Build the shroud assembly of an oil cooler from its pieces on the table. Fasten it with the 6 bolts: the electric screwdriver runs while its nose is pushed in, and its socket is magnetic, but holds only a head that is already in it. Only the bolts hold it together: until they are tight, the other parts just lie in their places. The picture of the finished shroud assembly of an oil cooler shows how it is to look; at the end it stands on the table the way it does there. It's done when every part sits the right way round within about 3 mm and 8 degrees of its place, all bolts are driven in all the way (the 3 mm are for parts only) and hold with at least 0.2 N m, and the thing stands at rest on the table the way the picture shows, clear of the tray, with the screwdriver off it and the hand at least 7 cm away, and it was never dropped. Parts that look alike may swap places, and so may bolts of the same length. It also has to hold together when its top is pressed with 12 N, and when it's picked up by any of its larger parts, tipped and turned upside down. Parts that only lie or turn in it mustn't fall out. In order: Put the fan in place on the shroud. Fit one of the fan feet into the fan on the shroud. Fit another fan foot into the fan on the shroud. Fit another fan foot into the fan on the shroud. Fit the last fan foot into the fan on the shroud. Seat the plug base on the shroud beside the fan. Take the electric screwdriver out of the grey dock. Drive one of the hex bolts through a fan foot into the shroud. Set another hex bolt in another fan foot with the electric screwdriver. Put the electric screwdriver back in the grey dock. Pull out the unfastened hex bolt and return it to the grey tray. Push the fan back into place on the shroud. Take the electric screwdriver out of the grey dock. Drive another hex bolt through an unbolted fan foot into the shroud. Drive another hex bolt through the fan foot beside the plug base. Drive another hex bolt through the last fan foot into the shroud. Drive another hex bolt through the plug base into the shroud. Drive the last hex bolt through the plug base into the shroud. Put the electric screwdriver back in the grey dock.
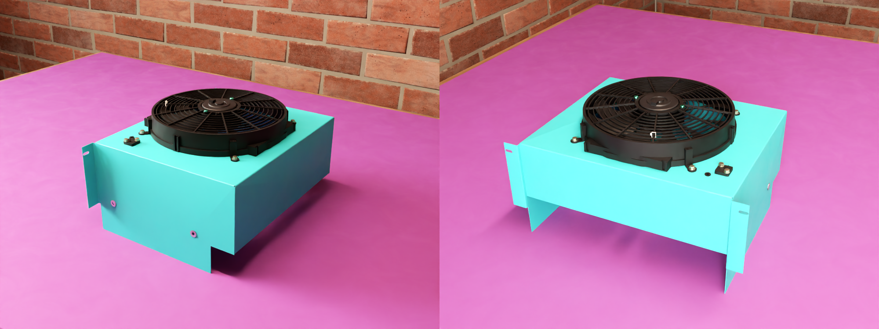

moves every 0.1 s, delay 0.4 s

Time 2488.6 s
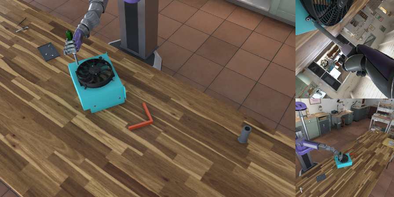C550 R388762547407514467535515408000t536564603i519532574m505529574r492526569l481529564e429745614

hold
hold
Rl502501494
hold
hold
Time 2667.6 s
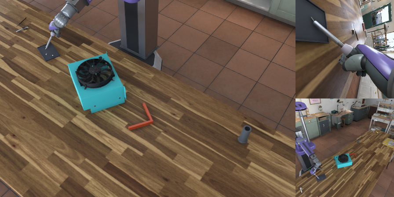C550 R352829663518589541407502536000t535565602i519532574m505529574r491526568l480528564e384774654

R495499491
R495499492
R495499492
R495499493499499500500
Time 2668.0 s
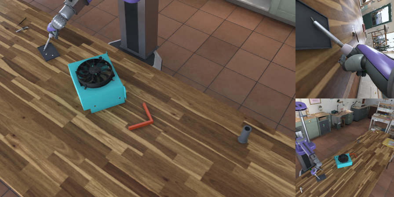C550 R350829659518589541407502536000t535565602i519532574m505529574r491526568l480528564e382774650

R493499497500496500500
R490499502500492500500
R485498505500487500500
R481498506499483500500
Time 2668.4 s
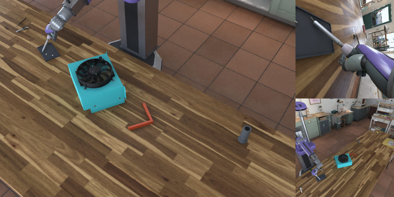C550 R348829656518590541407502536000t535565602i519532574m505529574r491526568l480528564e380774647

R478499505499481500500
R478499504500481501500
R478499502500481501500
R481499500499483501500l502500492
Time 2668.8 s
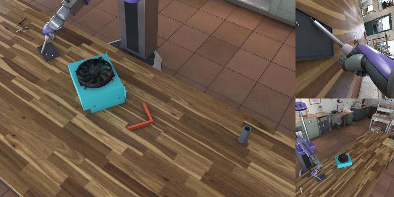C550 R341829657511589544402503519000t535565602i519532574m505529574r491526568l480528564e379774651

R487499499499487500500
R494499496500492500500
R500499494
R505499492l502501492
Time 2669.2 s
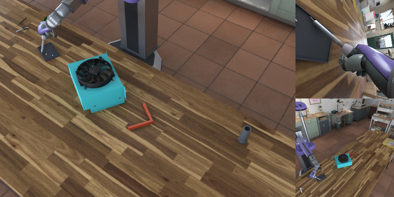C550 R332829658499589545400502493000t535565602i519532574m505529574r491526568l480528564e376774657

R506498492
R506498492
R506499492
R506499491
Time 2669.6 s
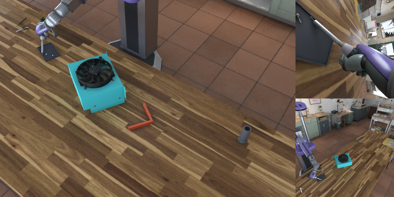C550 R331829655496589545401503486000t535565602i519532574m505529574r492526568l481528564e376774657

R506498491
R506498492
R506499493
R506499493
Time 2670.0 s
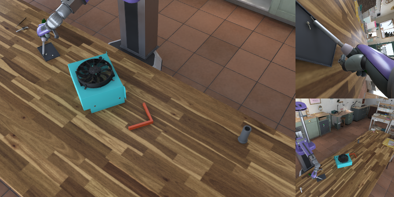C550 R334829651496589545401502486000t535565602i519532574m505529574r492526568l481528564e378774654

R506499492499500500500
R506499492
R505499492
R505498493
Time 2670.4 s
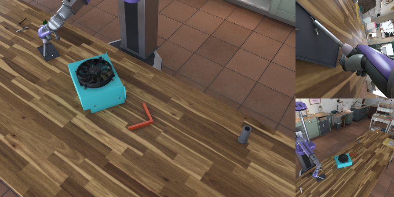C550 R336829648496589545401502486000t535565602i519532574m505529574r492526568l481528564e380774651

R505498494
R505499496500501500500
R507499497500504500500
R509499498500506500500l502502492
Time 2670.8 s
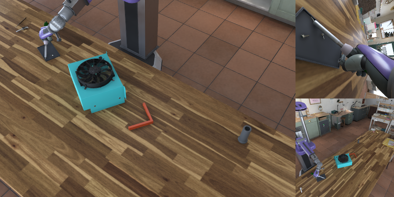C550 R339829644496590544401502486000t535565602i519532574m505529574r492526568l481528564e382774648

R510498498500507500500
R509498500500506500500
R505498503l501501492
R502498505
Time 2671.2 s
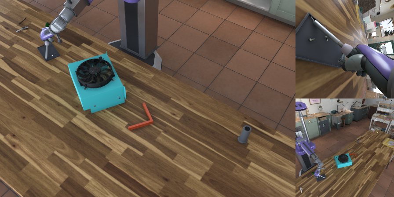C550 R342829643498589545400502491000t535565602i519532574m505529574r492526568l481528564e384774645

R500498504
Rl502501492
hold
hold
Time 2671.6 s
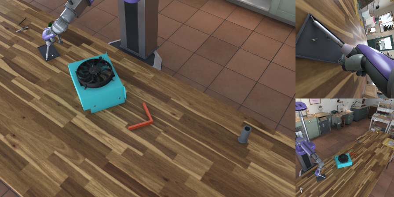C550 R344829643500589545400502496000t535565602i519532574m505529574r492526568l480528564e385774644

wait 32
Rl502500491
hold
hold
Rl502501492
hold
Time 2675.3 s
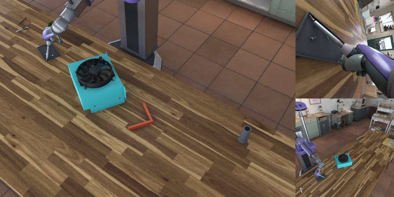C550 R344829643500589545400502496000t535565602i519532574m505529574r492526568l480528564e385774645

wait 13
R499498500500499503500
R497498500500497507500l502502492
R496498500500494511500
R495497500501492514500
R495496500501492516500l502501492
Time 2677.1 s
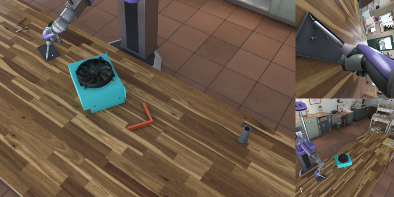C550 R344829643500589545400501496000t535565602i519532574m505529574r492526568l481528564e386774645

R494496499501492516500
R495497499501492514500
R496497499501494511500
R498498499500496507500
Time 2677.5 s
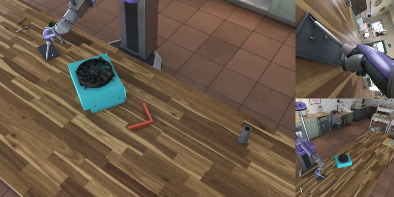C550 R341828643481587546402485487000t535564602i519532574m505529574r492526568l481529564e392779647

R499498500
hold
hold
hold
